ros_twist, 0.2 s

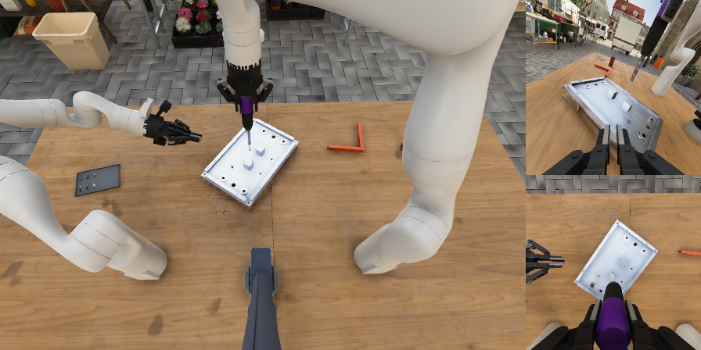R 392 29 315, 1 1 -100, 0 -100 -1, 31. L 433 212 133, -7 -94 -35, -94 -5 34, 8. Camera -94 -2 808, 49 -1 -87, -2 -100 0

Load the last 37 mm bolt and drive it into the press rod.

right_twist: {linear: {x: -0.083, y: -0.025, z: -0.063}, angular: {x: 0.00, y: 0.00, z: 0.00}}
right_gripper: {position: 0.000}
left_twist: {linear: {x: -0.040, y: 0.221, z: -0.036}, angular: {x: 0.77, y: 0.73, z: 0.38}}
left_gripper: {position: 0.009}
